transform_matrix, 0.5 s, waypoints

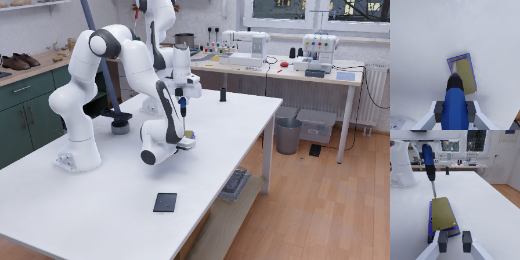R 440 -126 861, -1 99 -12, 100 0 -1, 20. L 356 78 957, 0 -1 -100, 100 0 0, 28. Camera 1158 -1452 1587, -40 82 -42, 90 42 -2
right matrix: 0.004 1.000 -0.005 0.440 0.122 0.005 0.993 -0.126 0.993 -0.005 -0.122 0.861; gripper: 0.020
left matrix: -0.001 1.000 0.000 0.356 1.000 0.001 -0.011 0.078 -0.011 0.000 -1.000 0.957; gripper: 0.028

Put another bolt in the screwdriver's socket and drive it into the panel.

left matrix: 0.000 1.000 -0.001 0.358 1.000 0.000 -0.011 0.079 -0.011 -0.001 -1.000 0.952; gripper: 0.000
